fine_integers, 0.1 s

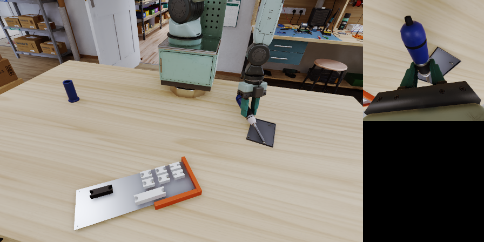R 222 291 815, 17 9 -98, -49 87 0, 32. Camera 897 161 1247, -77 -16 -61, -23 97 3
22200,29076,81494,-7545,28574,718,3238

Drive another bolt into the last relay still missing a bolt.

22900,28040,81397,-9074,28267,776,39
